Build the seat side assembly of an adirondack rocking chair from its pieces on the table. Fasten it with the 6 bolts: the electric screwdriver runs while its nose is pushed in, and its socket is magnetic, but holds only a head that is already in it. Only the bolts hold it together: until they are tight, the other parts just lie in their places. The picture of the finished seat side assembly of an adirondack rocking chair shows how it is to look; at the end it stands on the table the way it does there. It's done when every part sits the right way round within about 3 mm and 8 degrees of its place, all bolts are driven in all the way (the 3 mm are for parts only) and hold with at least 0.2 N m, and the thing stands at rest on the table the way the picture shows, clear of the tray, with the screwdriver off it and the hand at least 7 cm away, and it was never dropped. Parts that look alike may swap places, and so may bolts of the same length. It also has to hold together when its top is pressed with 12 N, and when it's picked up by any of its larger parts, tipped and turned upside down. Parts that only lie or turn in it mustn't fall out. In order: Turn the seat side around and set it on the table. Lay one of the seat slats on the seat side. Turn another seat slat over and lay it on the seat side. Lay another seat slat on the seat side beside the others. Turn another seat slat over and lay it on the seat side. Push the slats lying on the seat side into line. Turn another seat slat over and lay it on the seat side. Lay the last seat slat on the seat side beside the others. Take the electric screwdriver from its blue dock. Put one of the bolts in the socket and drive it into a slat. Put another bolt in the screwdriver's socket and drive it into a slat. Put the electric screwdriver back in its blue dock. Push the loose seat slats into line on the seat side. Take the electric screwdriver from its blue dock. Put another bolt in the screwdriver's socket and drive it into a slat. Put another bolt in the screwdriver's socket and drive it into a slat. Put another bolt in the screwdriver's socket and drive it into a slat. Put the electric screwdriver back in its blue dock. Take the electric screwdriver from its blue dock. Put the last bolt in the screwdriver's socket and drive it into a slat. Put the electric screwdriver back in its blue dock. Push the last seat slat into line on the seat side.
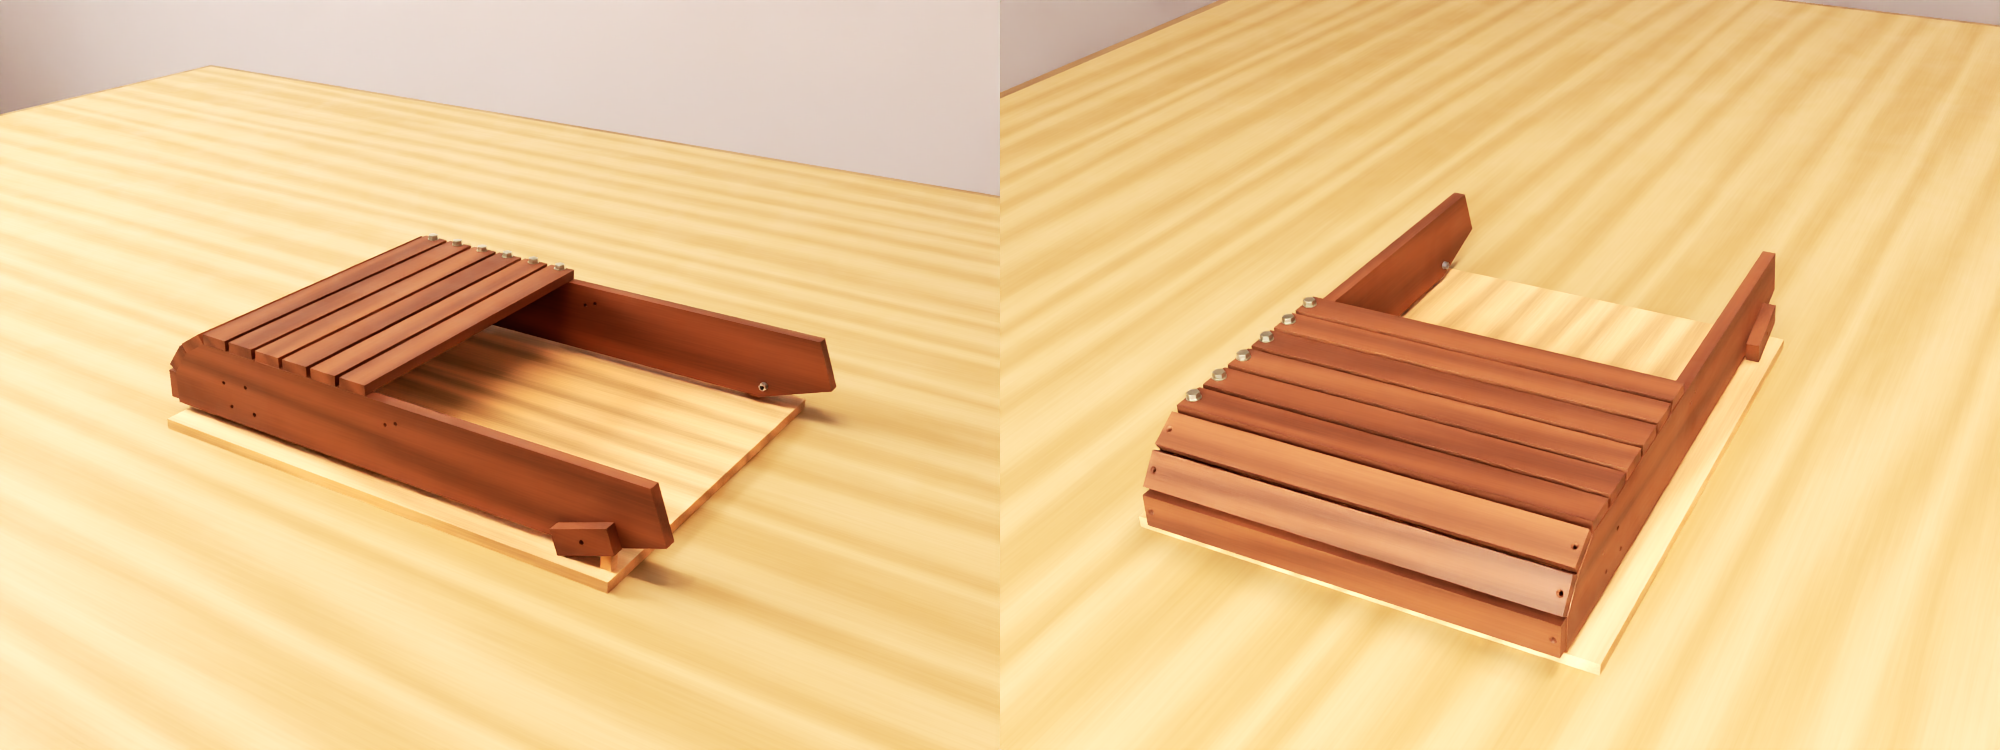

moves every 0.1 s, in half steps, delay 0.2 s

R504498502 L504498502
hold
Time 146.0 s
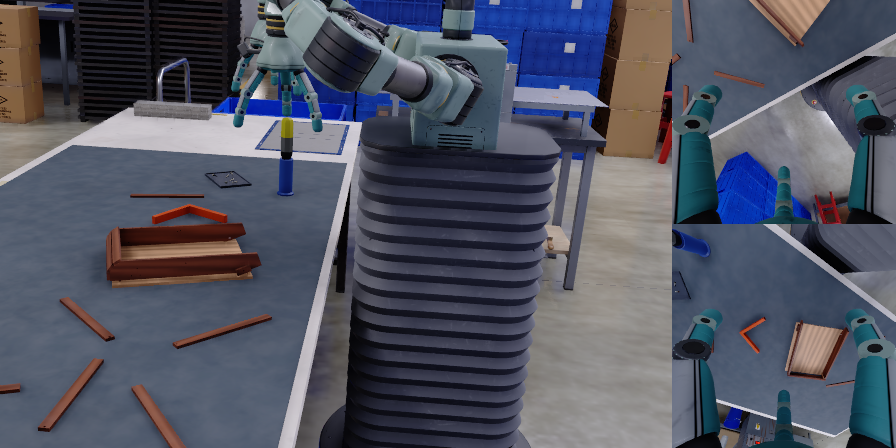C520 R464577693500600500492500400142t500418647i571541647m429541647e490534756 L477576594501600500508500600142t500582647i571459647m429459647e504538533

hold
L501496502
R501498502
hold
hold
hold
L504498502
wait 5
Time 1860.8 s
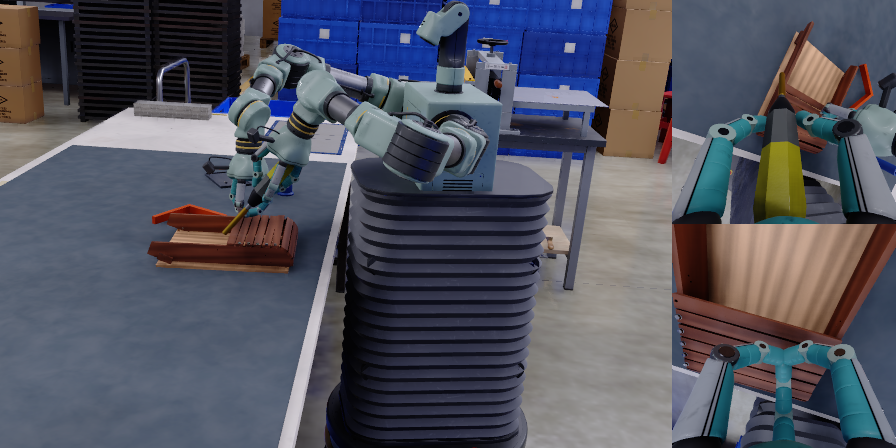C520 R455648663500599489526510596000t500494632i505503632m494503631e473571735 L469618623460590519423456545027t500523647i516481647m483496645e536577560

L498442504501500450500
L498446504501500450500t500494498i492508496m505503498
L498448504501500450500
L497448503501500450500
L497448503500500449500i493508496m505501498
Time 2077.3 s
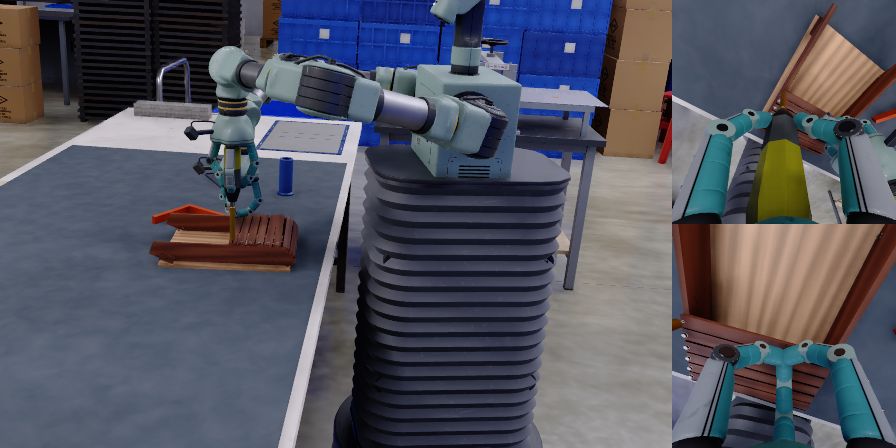C520 R449649663500599490525510596000t500494632i506502632m494504632e474575734 L451619630500600502413499549027t500521645i520488645m482489644e499559578

Lt502480490
Lt502480490
Lt502481490
Lt502481490
Lt502480490
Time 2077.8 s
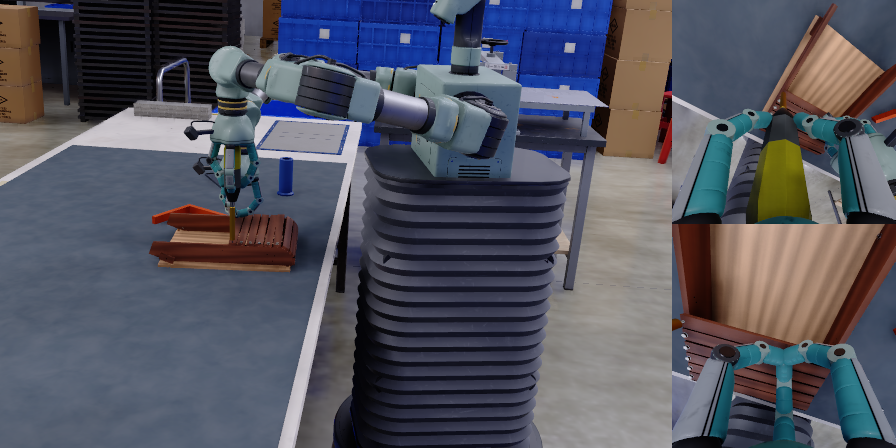C520 R449649663500599490525510596000t500494632i506502632m494504632e474575734 L451619630500600502413499549027t500521645i520488645m482489644e499559578

Lt502480490i464521471
Lt502480490m528510483
Lt502480490i465520472
Lt502480490i465520473
Lt502480490
Lt502480490i465520472m527510484
Lt502480490
Lt502480490
Lt502481490
Lt502481490
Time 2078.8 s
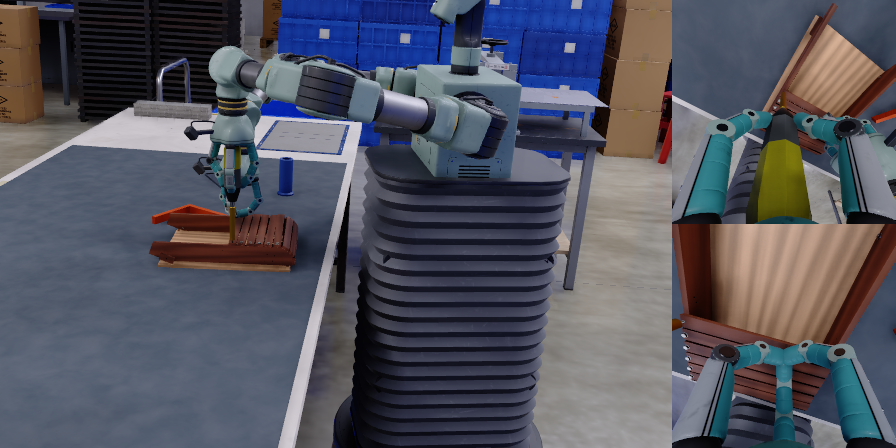C520 R449649663500599490525510596000t500494632i505502632m494504632e474575734 L451619630500600502413499549027t500521645i520488645m482489644e499559578

Lt502480490
Lt502480489i464521471
Lt502480489
Lt502480490i465520472
Lt502480490m528510483
Lt502480489
Lt502480490
Lt502480490
Lt502480489i464521471
Lt502480490i465520472
Lt502480490
Lt502480490
Lt502480490
Lt502480490
Lt502480490
Lt502480490
Lt502480490
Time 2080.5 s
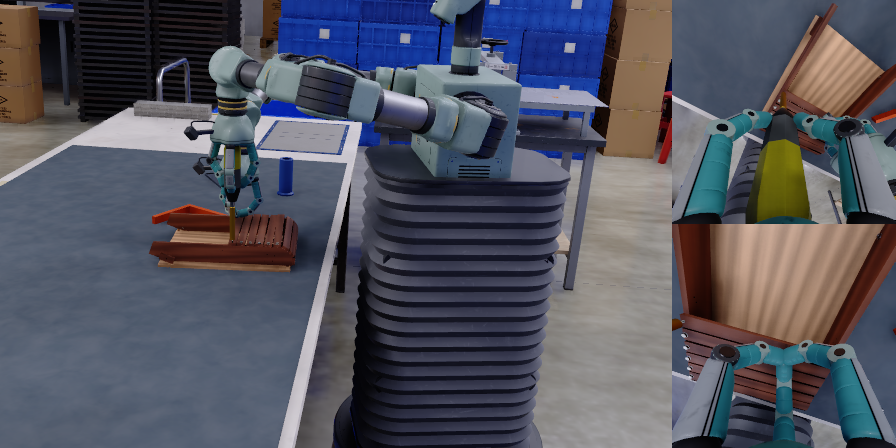C520 R449649663500599490525510596000t500494632i505502632m494504632e474575734 L451619630500600502413499549027t500521645i520488645m482489644e499559578

Lt502480490
Lt502480490m527510484
Lt502480490
Lt502480490
Lt502480490
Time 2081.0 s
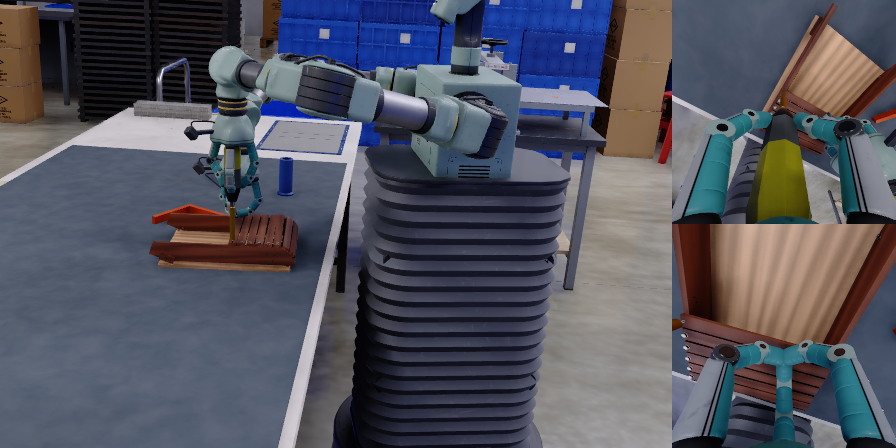C520 R449649663500599490525510596000t500494632i505502632m494504632e474575734 L451619630500600502413499549027t500521645i520488645m482489644e499559578

Lt502480490
Lt502480490
Lt502480490
Lt502480490
Lt502480490
Lt502480490
Lt502480490
Lt502480490
Lt502480490
L503494503t502480490
L503492503t502480490
L500490503t502480490
Lt502480490
Lt502480490
L501494502t502480490
L501496502t502480490
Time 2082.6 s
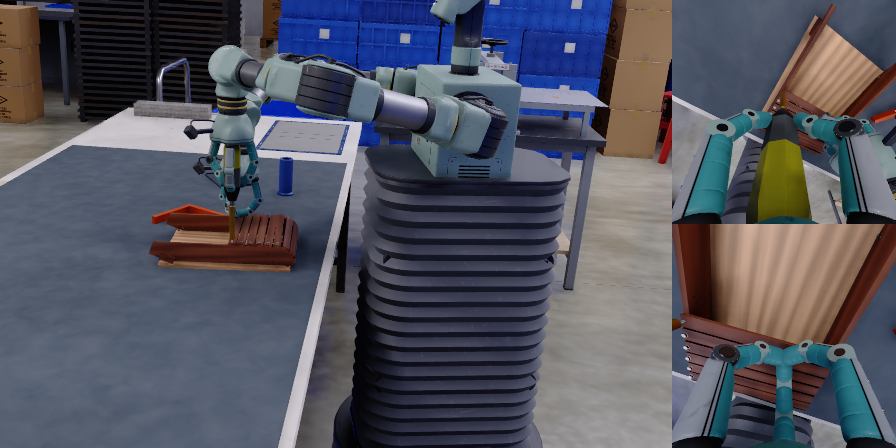C520 R449649663500599490525510596000t500494632i505502632m494504632e474575734 L450619630500600502413499549027t500521645i520488645m482489644e499559578

L501498502t502480490
L504500502t502480490
L504500502t502480490
Lt502480490
Lt502481490
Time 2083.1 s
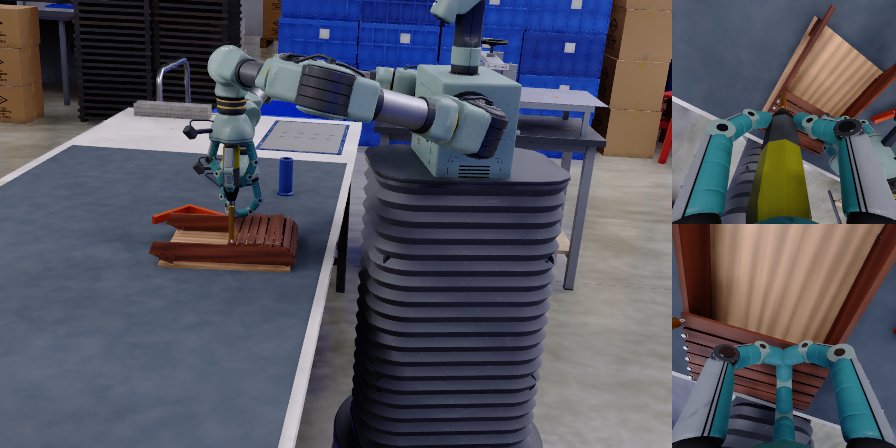C520 R449649663500599490525510596000t500494632i505502632m494504632e474575734 L450619631500600502413499549027t500521645i520488645m482489644e499559578

Lt502481490
Lt502480490
Lt502480490
Lt502480489i465521471
Lt502480490i465521472
